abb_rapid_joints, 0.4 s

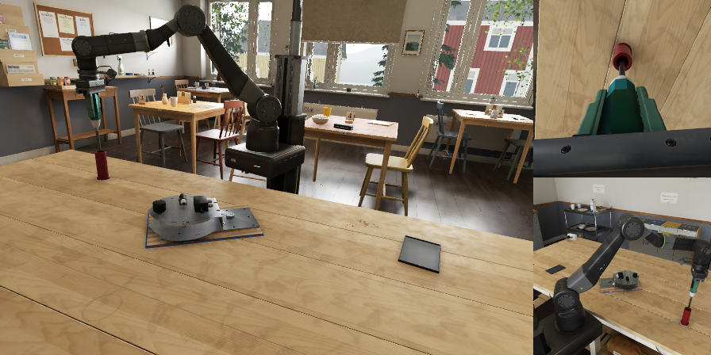R joints 33 51 48 0 81 24, 569 -411 1016, -1 0 -100, 84 54 -1, 31. Torso joints 463. Base. Camera 1221 768 1227, -80 -50 -34, -55 83 5
MoveAbsJ [33.1,51.3,48.4,-0.2,80.5,24.4], vmax, fine, tool0;
g_MoveTo 31.0;
Set_torso [462.8];
Set_base [0.0,0.0,0.0];

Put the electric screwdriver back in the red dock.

MoveAbsJ [33.0,54.1,52.4,-0.2,73.7,24.6], vmax, fine, tool0;
g_MoveTo 0.0;
